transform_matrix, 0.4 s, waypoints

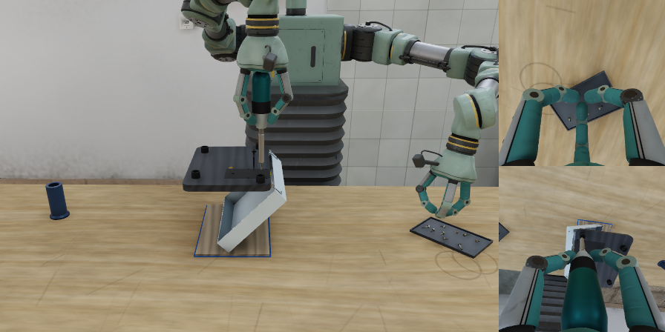R 633 -98 307, -1 -1 -100, -36 -93 1, 23, tips 0 -19 146, 18 11 146, -16 9 146. L 572 293 63, 11 -21 -97, -74 -67 5, 10, tips 0 13 133, 11 -6 133, -11 -6 133. Base. Camera 1416 -90 515, -93 -4 -37, -4 100 -1
right matrix: 0.932 -0.362 -0.010 0.633 -0.362 -0.932 -0.007 -0.098 -0.006 0.010 -1.000 0.307; gripper: 0.023; thumb: 0.000 -0.019 0.146; index: 0.018 0.011 0.146; middle: -0.016 0.009 0.146
left matrix: 0.660 -0.743 0.114 0.572 -0.716 -0.668 -0.205 0.293 0.228 0.054 -0.972 0.063; gripper: 0.010; thumb: 0.000 0.013 0.133; index: 0.011 -0.006 0.133; middle: -0.011 -0.006 0.133
base: 0.000 0.000 0.000

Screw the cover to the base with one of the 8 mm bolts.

right matrix: 0.931 -0.365 -0.009 0.633 -0.365 -0.931 -0.010 -0.100 -0.004 0.013 -1.000 0.298; gripper: 0.008; thumb: 0.002 0.006 0.132; index: -0.014 -0.010 0.121; middle: 0.012 -0.006 0.126
left matrix: 0.626 -0.780 0.011 0.578 -0.779 -0.626 -0.026 0.323 0.027 0.008 -1.000 0.032; gripper: 0.011; index: 0.011 -0.007 0.133; middle: -0.012 -0.007 0.133
